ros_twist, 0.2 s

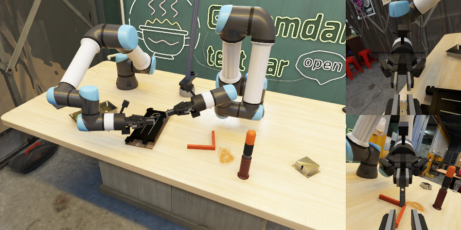R 586 58 163, -55 84 -6, 80 54 26, 20. L 521 138 193, 59 -77 -25, -81 -54 -25, 9. Camera 1407 564 811, -76 -36 -54, -43 90 0

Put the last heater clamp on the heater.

right_twist: {linear: {x: -0.026, y: 0.035, z: -0.006}, angular: {x: 0.02, y: 0.06, z: 0.00}}
right_gripper: {position: 0.020}
left_twist: {linear: {x: 0.000, y: 0.000, z: 0.000}, angular: {x: 0.00, y: 0.00, z: 0.00}}
left_gripper: {position: 0.000}
